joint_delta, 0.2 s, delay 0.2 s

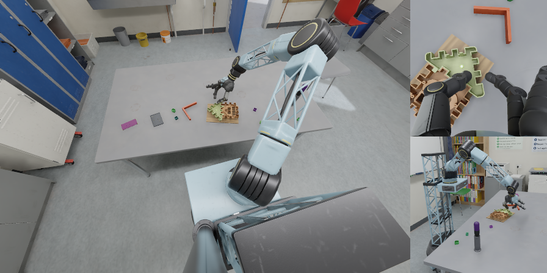R joints 46 59 39 91 -6 54 -28, 720 -109 86, -10 52 -85, 97 23 3, 29, tips 0 -27 176, 30 125 157, 0 25 178, -30 124 157. Torso joints 504. Base. Camera 3 185 877, 47 -13 -88, -26 -96 0

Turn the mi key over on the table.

R583478488541522474485501t500500500i500500500m500500500r500500500 B500500500
